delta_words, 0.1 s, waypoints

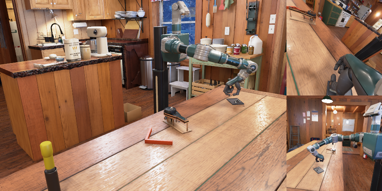R 560 497 1461, -5 99 -17, -96 0 26, 5, tips 18 32 106, 18 62 108, 6 44 74, -10 40 66, -21 40 59. Base. Camera 558, -1 30 95, 100 4 0

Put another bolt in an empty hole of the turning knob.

R left 2 up 1 near 2 cw 1 close 1t500500500i500500500m500499500r500500499l500501500 B501509523
